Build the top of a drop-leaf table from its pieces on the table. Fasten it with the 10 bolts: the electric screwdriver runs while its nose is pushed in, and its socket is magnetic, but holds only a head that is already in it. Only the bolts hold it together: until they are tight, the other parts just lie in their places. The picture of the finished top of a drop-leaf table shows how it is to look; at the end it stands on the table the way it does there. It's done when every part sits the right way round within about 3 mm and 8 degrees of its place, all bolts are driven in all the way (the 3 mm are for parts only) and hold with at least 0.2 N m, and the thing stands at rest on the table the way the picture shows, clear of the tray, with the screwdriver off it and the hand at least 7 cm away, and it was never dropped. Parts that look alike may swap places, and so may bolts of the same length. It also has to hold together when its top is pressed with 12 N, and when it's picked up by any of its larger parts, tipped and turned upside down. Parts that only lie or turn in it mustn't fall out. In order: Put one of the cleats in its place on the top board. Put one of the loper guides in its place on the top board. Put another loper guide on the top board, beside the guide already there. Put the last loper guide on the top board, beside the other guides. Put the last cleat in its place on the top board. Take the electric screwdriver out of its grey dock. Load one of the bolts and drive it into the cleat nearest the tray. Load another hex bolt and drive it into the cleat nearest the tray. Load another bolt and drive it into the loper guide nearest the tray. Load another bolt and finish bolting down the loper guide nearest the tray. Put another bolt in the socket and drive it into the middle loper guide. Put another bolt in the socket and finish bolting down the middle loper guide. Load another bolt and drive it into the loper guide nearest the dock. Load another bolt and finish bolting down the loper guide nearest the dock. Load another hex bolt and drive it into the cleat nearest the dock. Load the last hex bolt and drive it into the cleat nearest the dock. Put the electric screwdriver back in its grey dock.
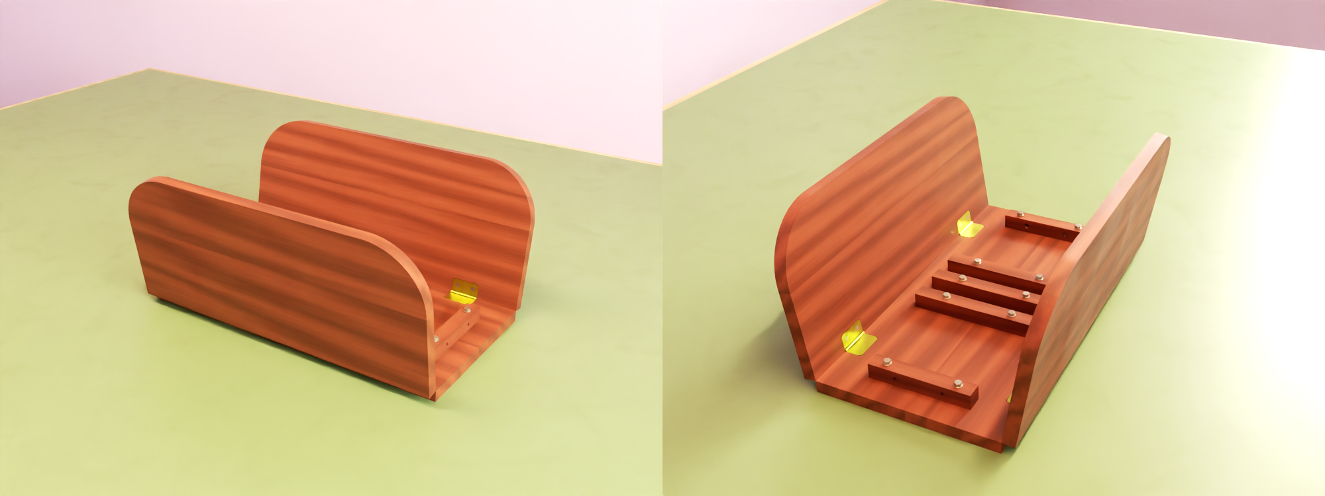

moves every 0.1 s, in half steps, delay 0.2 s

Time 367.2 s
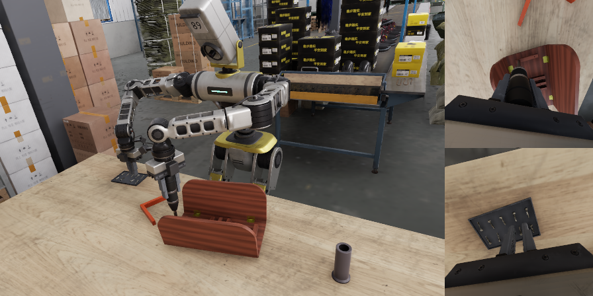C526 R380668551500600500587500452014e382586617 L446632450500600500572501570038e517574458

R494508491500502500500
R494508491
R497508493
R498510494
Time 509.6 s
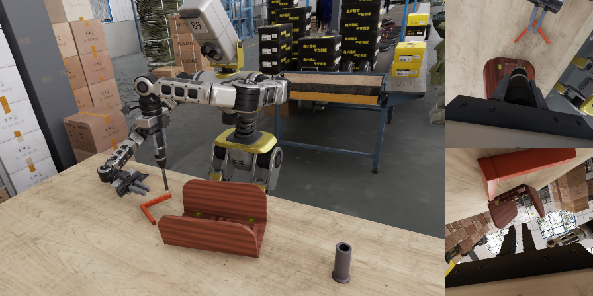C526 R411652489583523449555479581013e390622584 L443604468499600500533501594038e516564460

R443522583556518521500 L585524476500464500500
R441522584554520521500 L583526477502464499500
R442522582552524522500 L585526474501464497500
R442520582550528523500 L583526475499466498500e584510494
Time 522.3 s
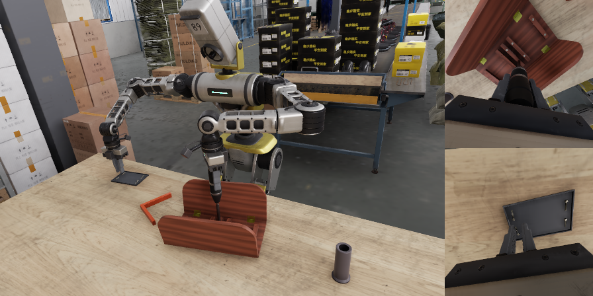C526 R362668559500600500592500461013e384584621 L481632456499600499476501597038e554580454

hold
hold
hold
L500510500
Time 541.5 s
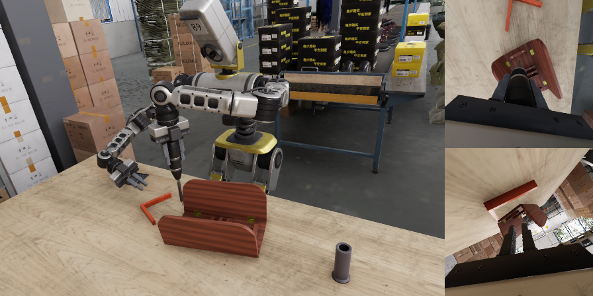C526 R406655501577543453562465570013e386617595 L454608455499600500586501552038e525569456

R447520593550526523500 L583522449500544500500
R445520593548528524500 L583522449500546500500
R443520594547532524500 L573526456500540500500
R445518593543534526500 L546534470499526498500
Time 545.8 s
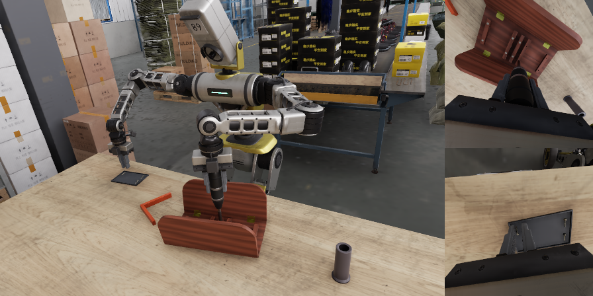C526 R366667568500600500592500462013e387575626 L483625439500600500600500498038e552580454

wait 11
L500498500
L500502500
L500504500
L502504499
L502504499
L500508500
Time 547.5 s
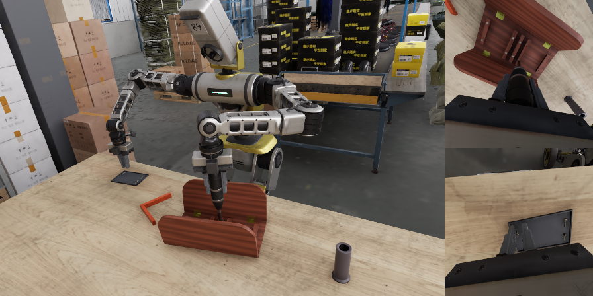C526 R366667569500600500592500462013e387575626 L483626438500600500600500498038e552580454

L500512500
L500498500
hold
hold
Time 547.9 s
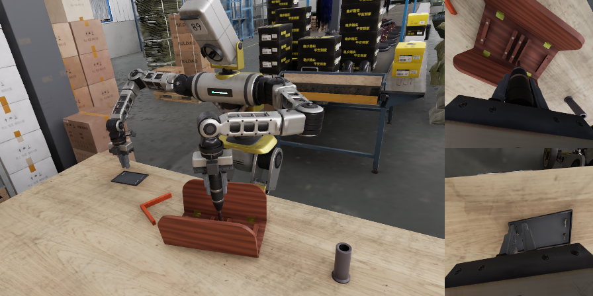C526 R366667569500600500592500462013e387575626 L483627438500600500600500498038e553581454

hold
L500500500
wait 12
L501498502
hold
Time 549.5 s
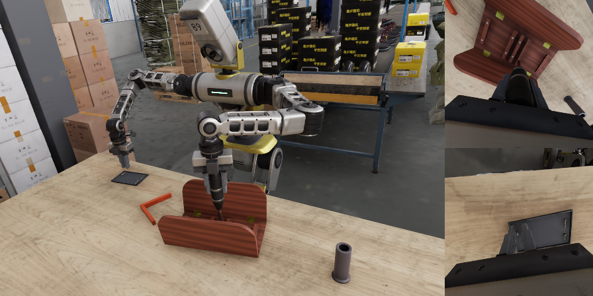C526 R366667569500600500592500462013e387575626 L483626438500600500600500498038e552580454

L503498501
hold
L500498500
L498502501
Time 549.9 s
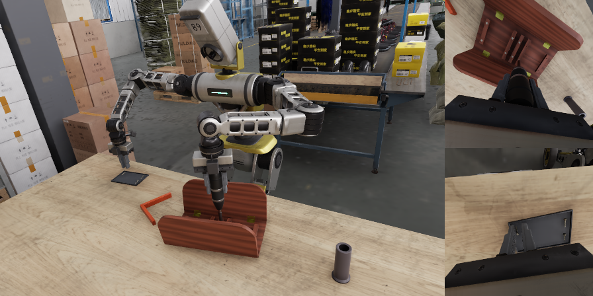C526 R366667568500600500592500462013e387575626 L483626439500600500600500498038e553580454

L498506501
L500508500
L500508500
L500508500
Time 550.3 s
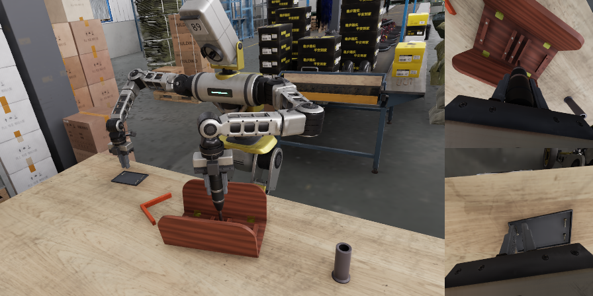C526 R366667568500600500592500462013e387575626 L483628439500600500600500498038e553581454

hold
hold
hold
hold
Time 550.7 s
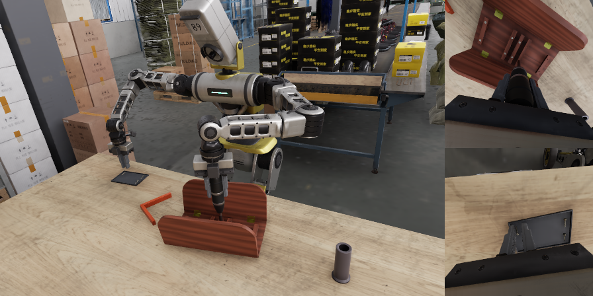C526 R366667568500600500592500462013e387575626 L483630439500600500600500498038e553582454

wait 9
L500502500
L500506500
L500510500
L500512500
L501510502
hold
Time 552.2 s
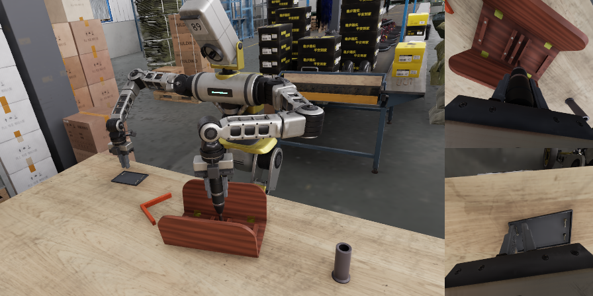C526 R366667569500600500592500462013e387575626 L483630439500600500600500498038e553582454

L503510501
L503510501
hold
hold
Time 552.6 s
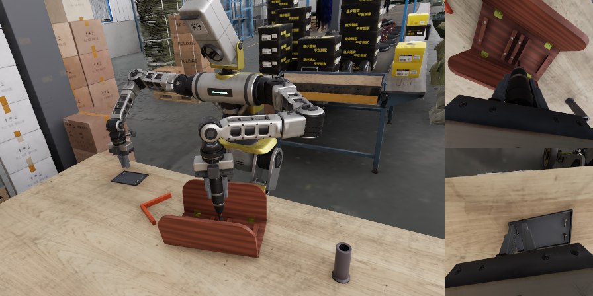C526 R366667569500600500592500462013e387575626 L483631439500600500600500498038e553582454

hold
hold
hold
Le500516500
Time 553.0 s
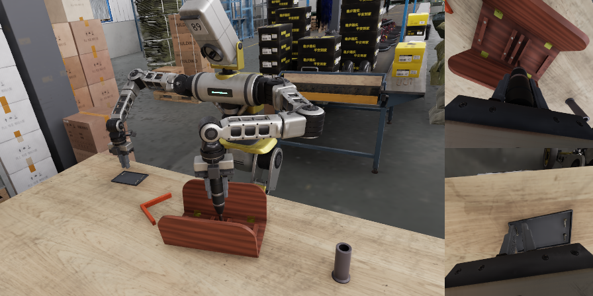C526 R366667569500600500592500462013e387575626 L483631439500600500600500498038e553582454

L503510501
hold
hold
L500510500
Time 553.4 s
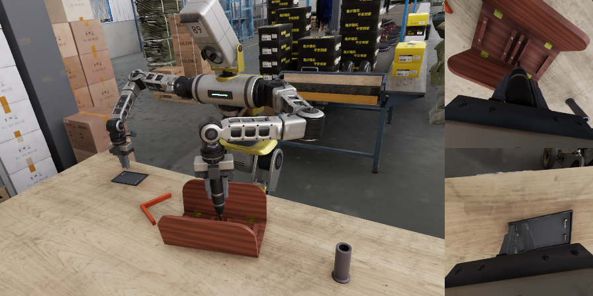C526 R366667569500600500592500462013e387576627 L483631439500600500600500498038e553584454

L500512500
hold
hold
L503510501
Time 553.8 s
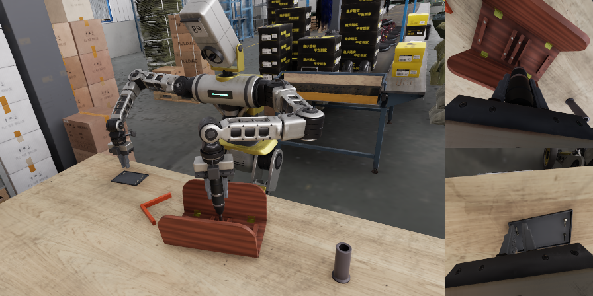C526 R366667569500600500592500462013e387576627 L483631439500600500600500498038e553584454

hold
L503512501
hold
hold
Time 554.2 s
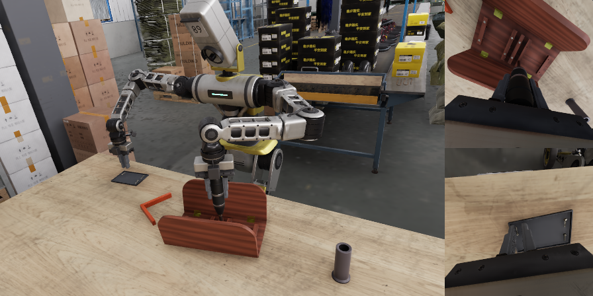C526 R366667569500600500592500462013e387576627 L483631439500600500600500498038e553584454

hold
hold
L500512500
hold
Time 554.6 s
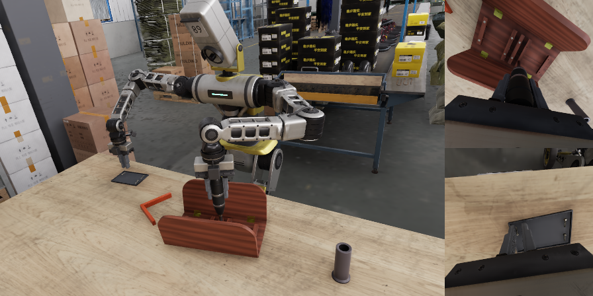C526 R366667569500600500592500462013e387576627 L483631439500600500600500498038e553584454

hold
hold
L503510501
hold
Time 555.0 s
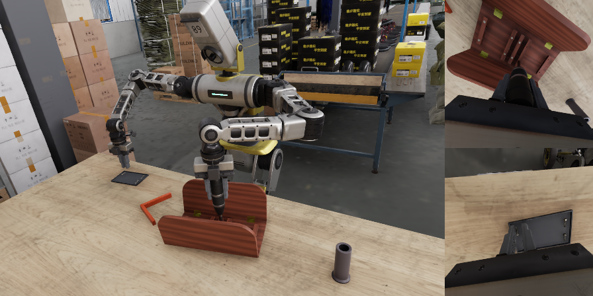C526 R366667569500600500592500462013e387576627 L483632439500600500600500498038e553584454

hold
L500512500
hold
hold
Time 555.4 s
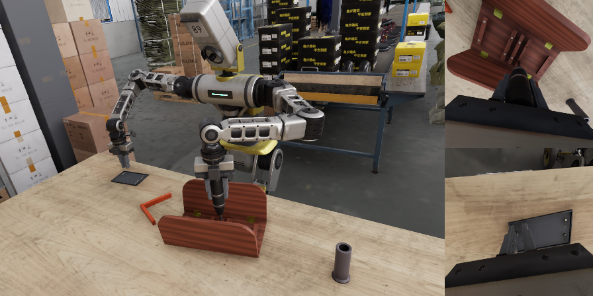C526 R366667569500600500592500462013e387576627 L483632439500600500600500498038e553584454

L503510501
hold
L503512501
hold
